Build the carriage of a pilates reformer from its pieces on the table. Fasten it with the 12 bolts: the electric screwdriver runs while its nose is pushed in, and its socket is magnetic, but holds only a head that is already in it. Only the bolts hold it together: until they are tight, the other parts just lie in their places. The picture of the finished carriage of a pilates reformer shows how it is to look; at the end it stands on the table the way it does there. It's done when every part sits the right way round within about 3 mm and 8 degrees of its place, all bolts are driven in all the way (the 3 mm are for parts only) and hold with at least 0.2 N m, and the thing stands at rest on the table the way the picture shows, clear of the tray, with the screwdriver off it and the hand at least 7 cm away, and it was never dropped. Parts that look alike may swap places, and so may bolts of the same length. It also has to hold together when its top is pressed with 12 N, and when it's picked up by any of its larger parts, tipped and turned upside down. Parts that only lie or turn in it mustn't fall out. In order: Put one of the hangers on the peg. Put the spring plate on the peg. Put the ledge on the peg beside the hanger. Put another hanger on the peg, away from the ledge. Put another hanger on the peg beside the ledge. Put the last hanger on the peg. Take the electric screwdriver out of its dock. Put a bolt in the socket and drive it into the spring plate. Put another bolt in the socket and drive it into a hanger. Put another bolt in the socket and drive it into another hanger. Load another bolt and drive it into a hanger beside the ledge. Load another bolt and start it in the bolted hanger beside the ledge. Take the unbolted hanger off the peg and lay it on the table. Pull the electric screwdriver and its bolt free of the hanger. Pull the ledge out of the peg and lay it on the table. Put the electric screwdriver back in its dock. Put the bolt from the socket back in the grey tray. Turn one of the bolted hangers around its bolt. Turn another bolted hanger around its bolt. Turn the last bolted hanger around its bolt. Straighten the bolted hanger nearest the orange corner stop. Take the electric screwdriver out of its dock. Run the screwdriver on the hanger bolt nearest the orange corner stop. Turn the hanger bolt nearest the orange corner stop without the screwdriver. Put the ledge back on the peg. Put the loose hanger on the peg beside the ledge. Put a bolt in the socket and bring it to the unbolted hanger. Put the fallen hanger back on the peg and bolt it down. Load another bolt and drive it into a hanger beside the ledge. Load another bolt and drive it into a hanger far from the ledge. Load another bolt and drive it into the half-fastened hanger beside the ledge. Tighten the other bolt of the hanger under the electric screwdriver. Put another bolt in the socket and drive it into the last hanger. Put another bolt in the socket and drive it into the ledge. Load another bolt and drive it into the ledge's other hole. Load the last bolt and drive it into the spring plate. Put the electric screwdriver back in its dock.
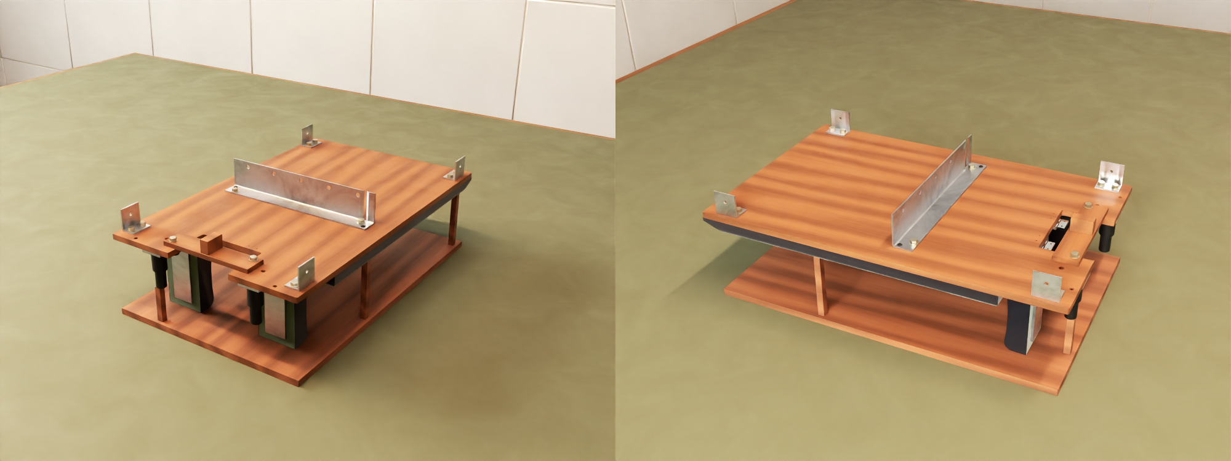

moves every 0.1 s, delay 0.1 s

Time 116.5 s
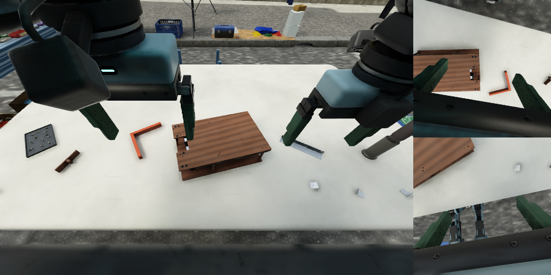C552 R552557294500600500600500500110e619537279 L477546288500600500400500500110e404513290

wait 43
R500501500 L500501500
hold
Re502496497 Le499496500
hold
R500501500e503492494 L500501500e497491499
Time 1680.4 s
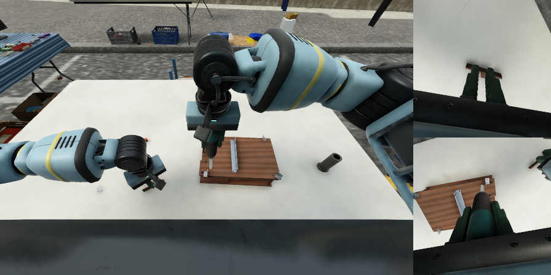C552 R511584310501600500400501500032e584542302 L455634301501600500412501452013e381564280

R552498512 L523487504500532500500e518491519
R553498512 L522490504500535500500
R554499512 L521492504500535500500
R554499512 L521493504500535500500
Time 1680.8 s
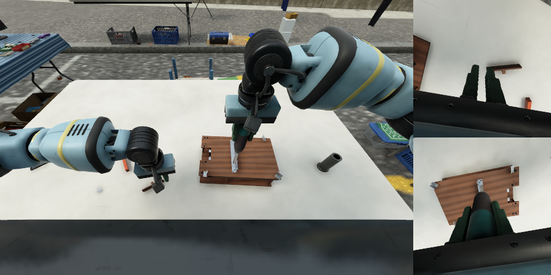C552 R532586315500600500400500499032e602545294 L463631302501600500400501501013e388562286

R554498512 L520493503500535500500
R552498512 L519492503500536500500e518491513
R545499510 L519493503500536500500
R538499508 L519493504500536500500
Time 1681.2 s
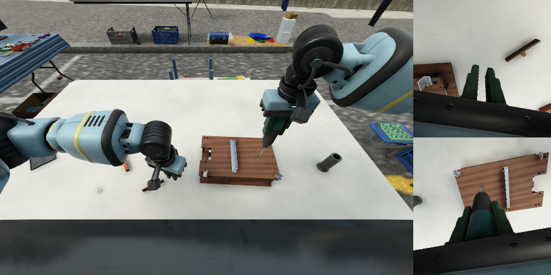C552 R551585320501600500400501499032e618546284 L471628304500600499411501546013e396559292

R526499505 L519494503500535500500
R514499503 L519493504500535500500e519491511
R506499502 L520492504500536500500
R503499501 L520492504500536500500
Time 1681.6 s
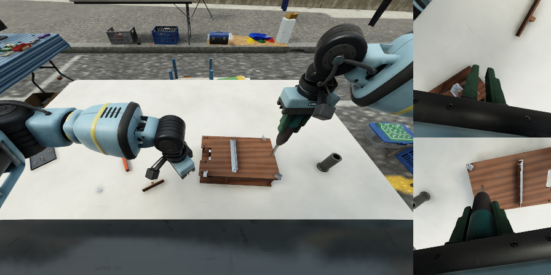C552 R559586321501600500400501499032e622546280 L479625305500600499447501585013e404556297

Re501496499 L521492504500535499500
L522492504500535499500
L523492504501534500500
L524493504501532500500e525492508
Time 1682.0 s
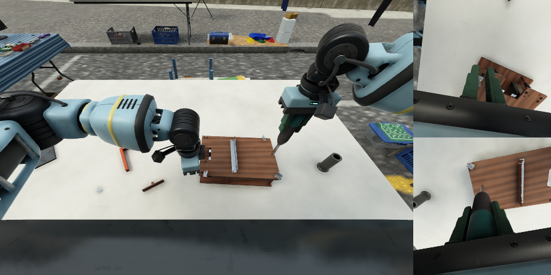C552 R560586321501600500400501499032e622545280 L490621307500600499502501600013e413554300

L523497505500527500500
L520501504500520500500
L513504502500511500500
L506506501
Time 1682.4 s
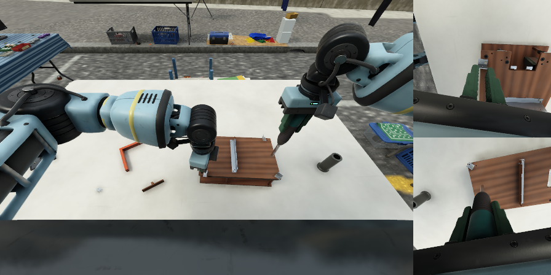C552 R560585321501600500400501499032e622545280 L498622308499600499527501596013e422553302

L501506500
R500499500
L500502500
L500501500
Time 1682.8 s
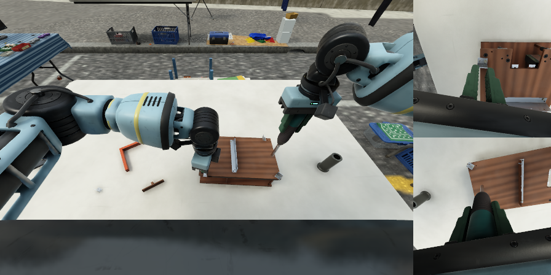C552 R560585321501600500400501499032e622545279 L498623308500600499527501596013e422554302

hold
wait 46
L499501500
L499502501500499500500
L498505502500496500500
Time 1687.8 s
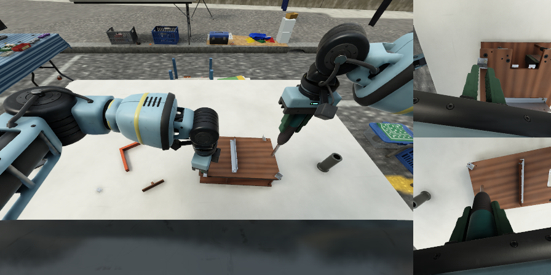C552 R560585321501600500400501499032e622545280 L498624308499600499526501596013e422554302

L497508504500494500500
L497509504500493500500
L498509504500493500500
L499507502500495500500
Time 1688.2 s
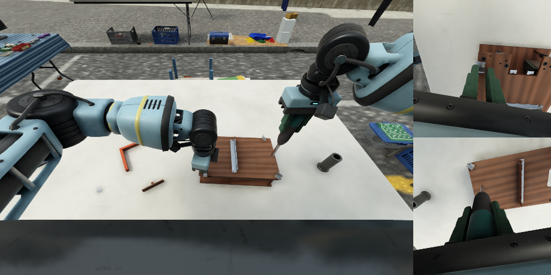C552 R560585321501600500400501499032e622545280 L496627310500600499516501599013e421557302

L499505500500497500500
hold
hold
hold
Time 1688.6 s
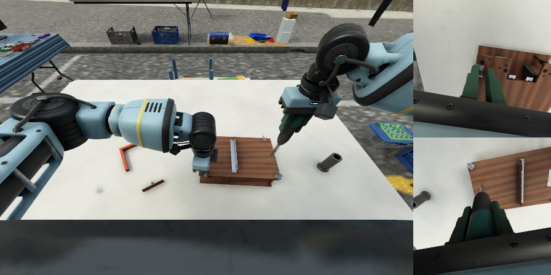C552 R560585321501600500400501499032e622545280 L496628310500600499514501599013e421558302

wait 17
L500501500
L500503500
L500504500
L500503500
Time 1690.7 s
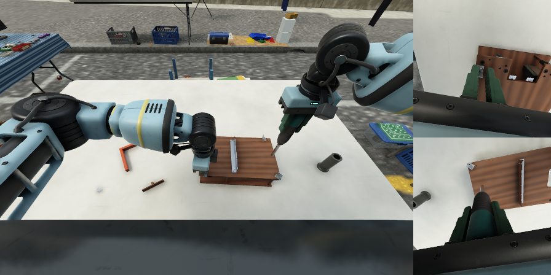C552 R560586321501600500400501499032e622545280 L496630310500600499514501599013e421558302

L500503500
L500504500
L500504500
L500504500
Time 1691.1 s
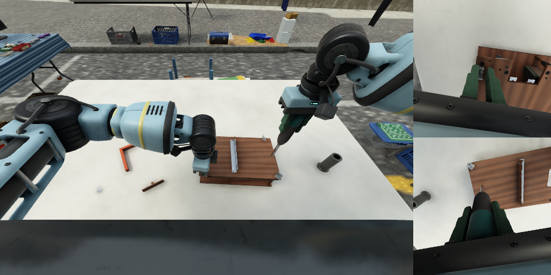C552 R560585321501600500400501499032e622545280 L496631310500600499514501599013e422559302

L500504500
L500504500
L500503500
L500503499
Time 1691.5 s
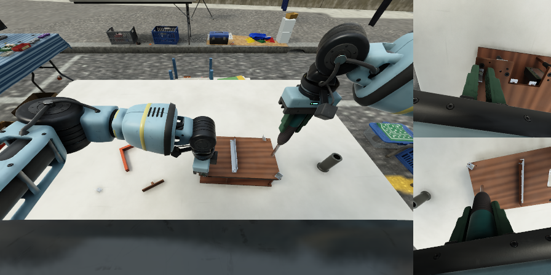C552 R560585321501600500400501499032e622545280 L496633310499600499514501599013e422560301

L500503499
L501503500
hold
L500501500
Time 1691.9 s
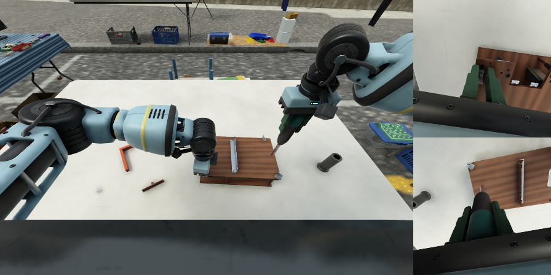C552 R560585321501600500400501499032e622545280 L497634310499600499514501599013e422561301

hold
L499501499
hold
L500501500
hold
L500501500
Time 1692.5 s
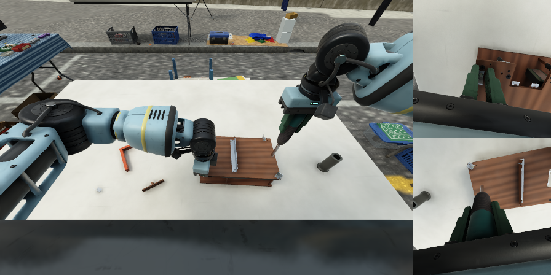C552 R560585321501600500400501499032e622545280 L496634310500600499514501599013e422561301

L500501500
L500501500
hold
L500501500
hold
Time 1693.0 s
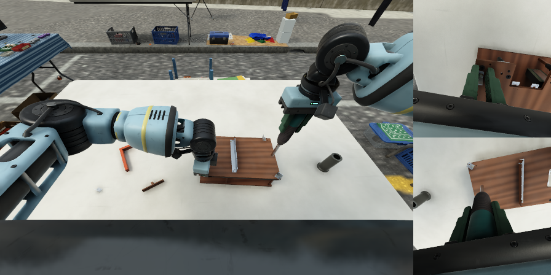C552 R560585321501600500400501499032e622545280 L496635310500600499514501599013e422561301

L500500500
hold
hold
hold
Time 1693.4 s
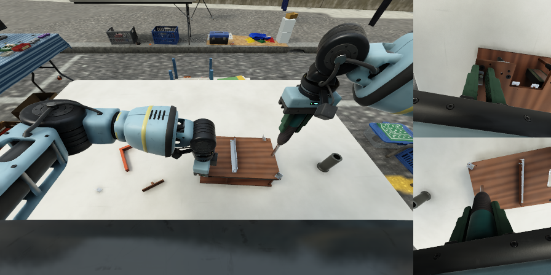C552 R560586321501600500400501499032e622545280 L496635310500600499514501599013e422561301

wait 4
L500499499
L500498499500500499487
hold
L500499500500500500500
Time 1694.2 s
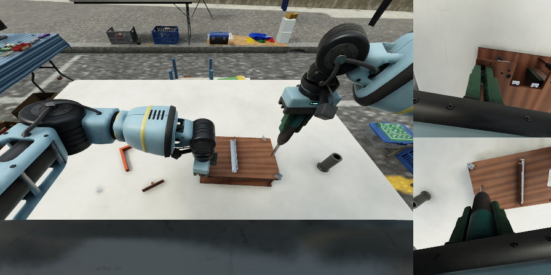C552 R560585321501600500400501499032e622545279 L496634310500600499514501599006e422561301

hold
hold
hold
hold
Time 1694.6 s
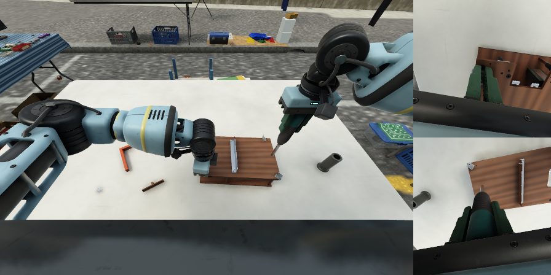C552 R560585321501600500400501499032e622545279 L496634310500600499514501599006e422561301

hold
hold
hold
hold
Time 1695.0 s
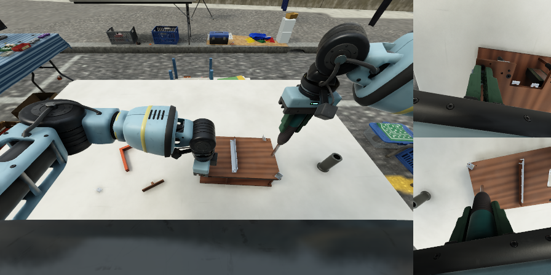C552 R560585321501600500400501499032e622545279 L497634310500600499514501599006e422561301

hold
L500499500500503500500
L500499500500509500500
L500499501500514500500
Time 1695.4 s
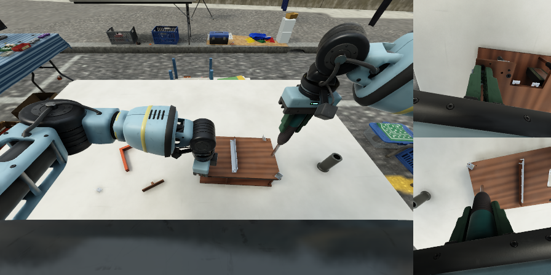C552 R560585321501600500400501499032e622545279 L497634310500600499522501597006e422561301

L500499501500515500500
L500499501501515500500
L500499501501516500500
L500499501500513500500
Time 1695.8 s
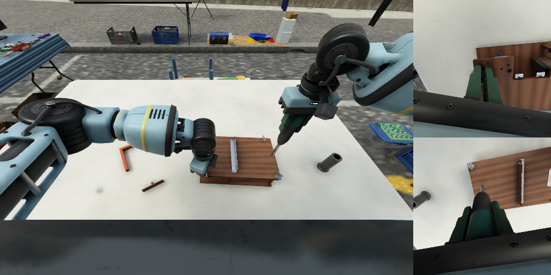C552 R560585321501600500400501499032e622545279 L497634311500600500542501591006e422560301

hold
hold
hold
hold
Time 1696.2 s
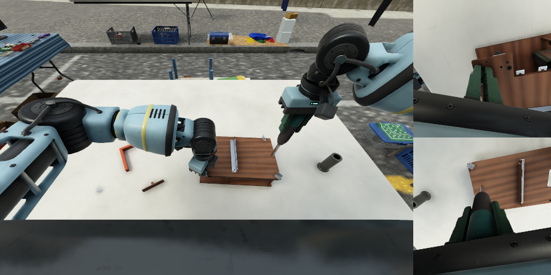C552 R560585321501600500400501499032e622545279 L497634311500600499546501589006e422560301

hold
hold
hold
hold
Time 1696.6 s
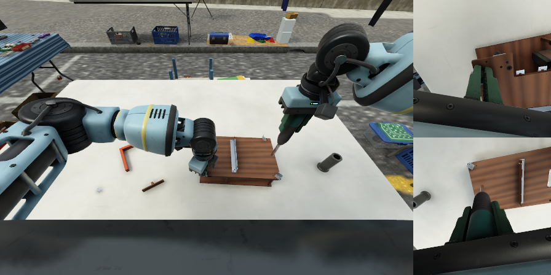C552 R560585321501600500400501499032e622545279 L497634311500600499546501589006e422560301

hold
L500499500500505500500
L500499500500511500500
L501499500500514500500
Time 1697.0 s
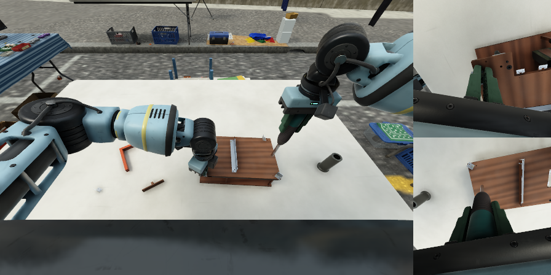C552 R560585321501600500400501499032e622545279 L497634311500600499553501585006e422560301

L501499500500514500500
L501499500500514500500
L501499500500515499500e501495501
L501499500500515499500
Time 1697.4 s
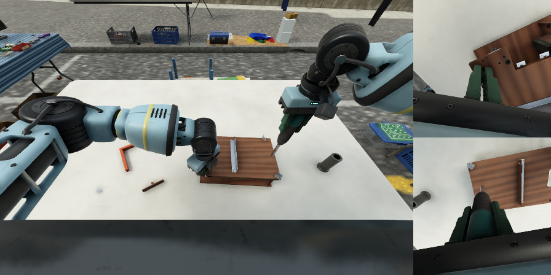C552 R560585321501600500400501499032e622545279 L497634311500600499572501569006e423559302

L501499500500514500500
L500499500500510500500
L500499500
hold
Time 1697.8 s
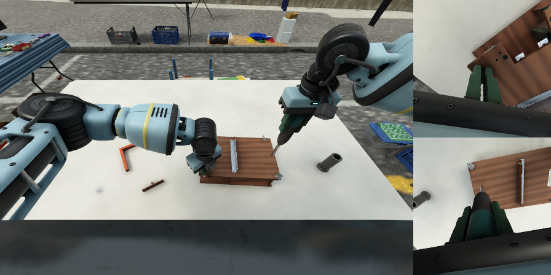C552 R560586321501600500400501499032e622545279 L497634311499600499580501560006e423558302

hold
hold
hold
hold
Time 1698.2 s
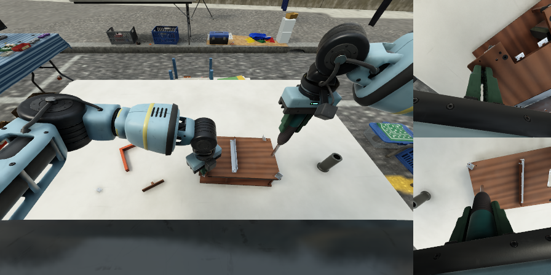C552 R560585321501600500400501499032e622545279 L497634311500600499580501560006e423558302

hold
hold
L500499500500501500500
L500499500500507500500
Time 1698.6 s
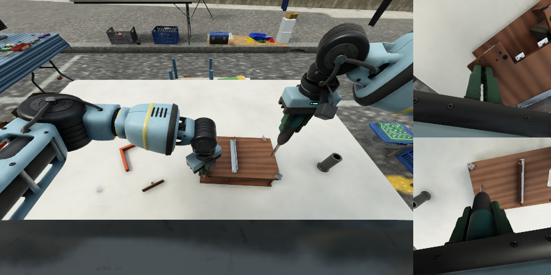C552 R560585321501600500400501499032e622545279 L497634311500600499580501560006e423558302

L501499500500514500500
L501499500500518500500
L501499501500519500500
L501499500500519500500
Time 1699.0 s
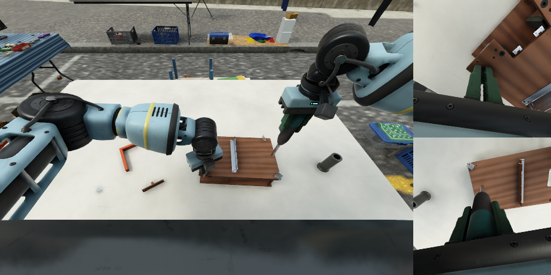C552 R560585321501600500400501499032e622545279 L497634311499600499592501539006e424558302

L501499500500518500500
L501499500500518500500e501495501
L501499500500519499500
L501499500500519499500
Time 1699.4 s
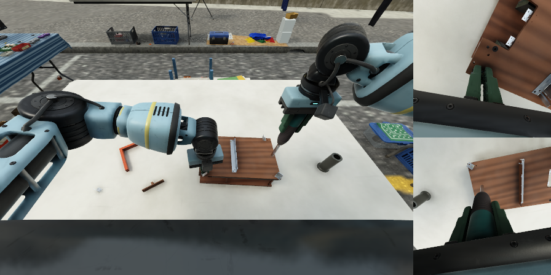C552 R560585321501600500400501499032e622545279 L498634311500600499600501509006e425557302

L501499500500518500500
L501499500500511500500
hold
hold
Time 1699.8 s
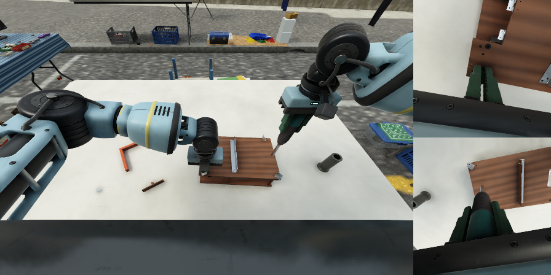C552 R560585321501600500400501499032e622545279 L498634311499600499600501495006e425556302

hold
hold
hold
hold
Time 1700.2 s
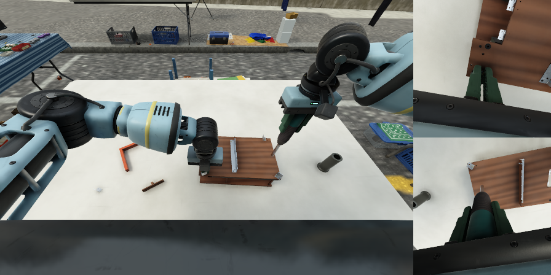C552 R560585321501600500400501499032e622545279 L498634311499600499600501495006e425556302

hold
hold
hold
hold
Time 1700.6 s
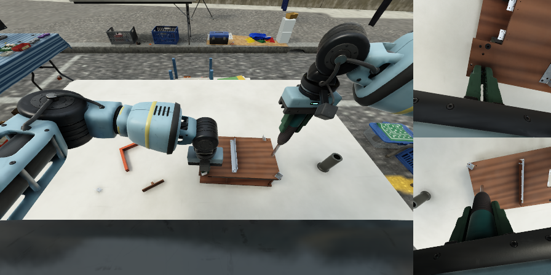C552 R560585321501600500400501499032e622545279 L498634311499600499600501495006e425556302

hold
hold
hold
hold
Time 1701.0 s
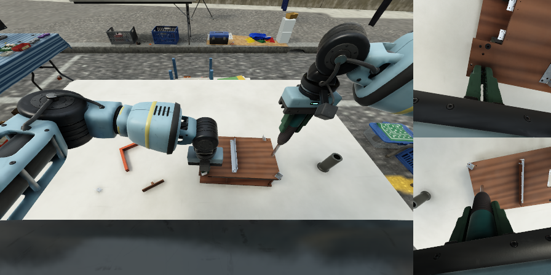C552 R560585321501600500400501499032e622545279 L498634311499600499600501495006e425556302

hold
hold
hold
hold
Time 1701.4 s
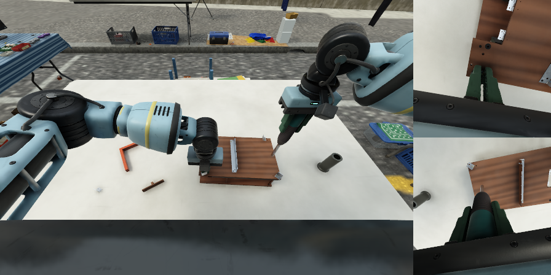C552 R560585321501600500400501499032e622545279 L498634311499600499600501495006e425556302

hold
hold
hold
hold
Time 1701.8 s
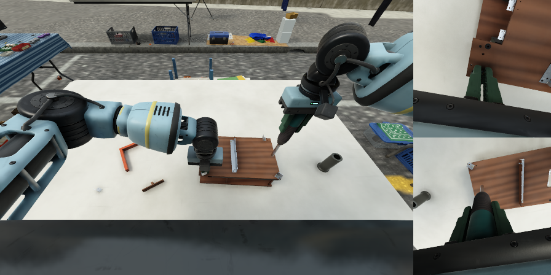C552 R560585321501600500400501499032e622545279 L498634311499600499600501495006e425556302

hold
hold
hold
hold
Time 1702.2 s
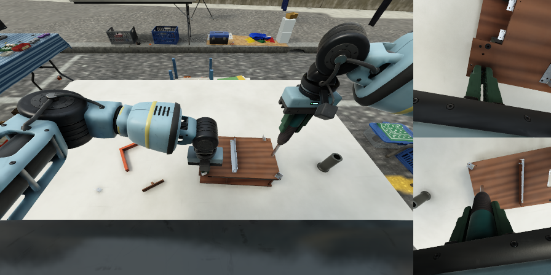C552 R560585321501600500400501499032e622545279 L498634311499600499600501495006e425556302

hold
hold
hold
hold
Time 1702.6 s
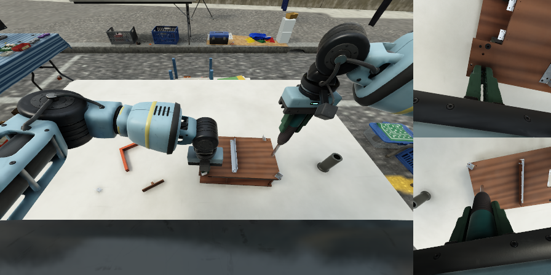C552 R560585321501600500400501499032e622545279 L498634311499600499600501495006e425556302

hold
hold
hold
hold
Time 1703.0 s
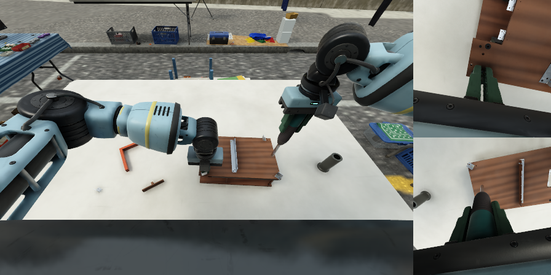C552 R560585321501600500400501499032e622545279 L498634311499600499600501495006e425556302

hold
L500499500
hold
hold
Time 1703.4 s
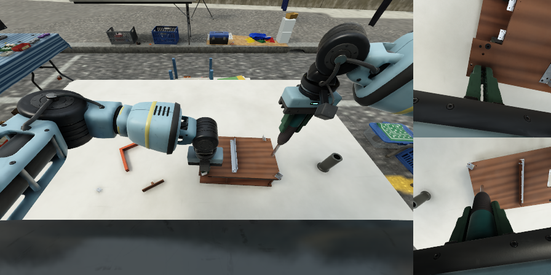C552 R560585321501600500400501499032e622545279 L498634311499600499600500495006e425556302

hold
hold
hold
hold
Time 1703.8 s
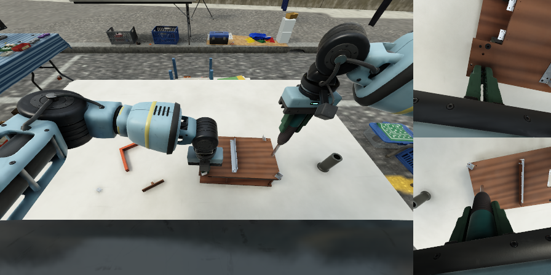C552 R560585321501600500400501499032e622545279 L498634311500600499600500495006e425556302

hold
hold
hold
hold
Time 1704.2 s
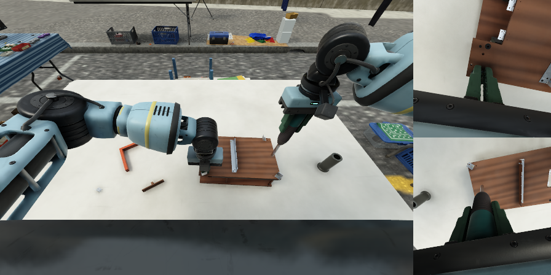C552 R560585321501600500400501499032e622545279 L498634311500600499600500495006e425556302

hold
hold
hold
hold
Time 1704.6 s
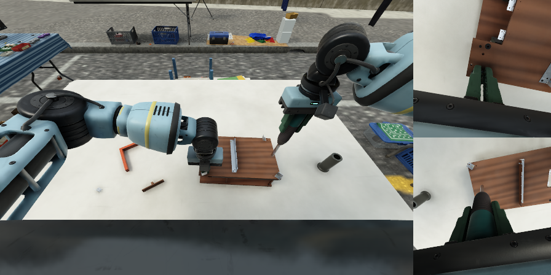C552 R560585321501600500400501499032e622545279 L498634311500600499600500495006e425556302

hold
hold
hold
hold
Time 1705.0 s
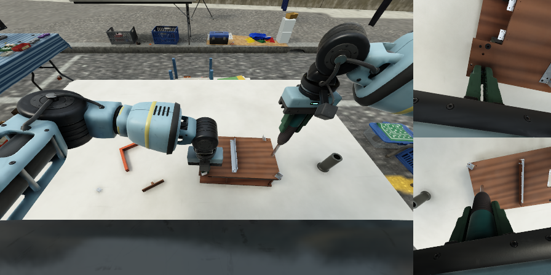C552 R560585321501600500400501499032e622545279 L498634311500600499600500495006e425556302

hold
hold
L500499500501501500500
L500499500501503500500
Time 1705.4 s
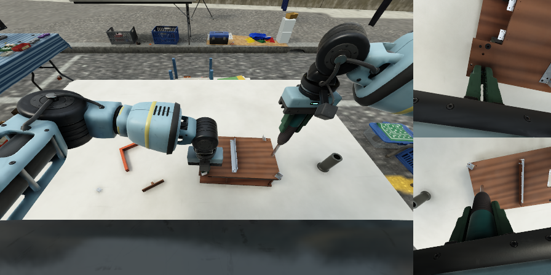C552 R560585321501600500400501499032e622545279 L498634311500600500600500495006e425556302

L500499500500506500500
L500499500500508500500
L501499500500510500500
L501499500500513500500
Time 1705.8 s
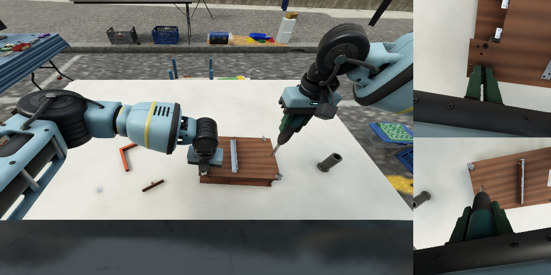C552 R560585321501600500400501499032e622545279 L498634311499600500598501481006e425556302

L501499500500516500500
L501499500500517500500e502495501
L501499500500516500500
L501499500500516500500
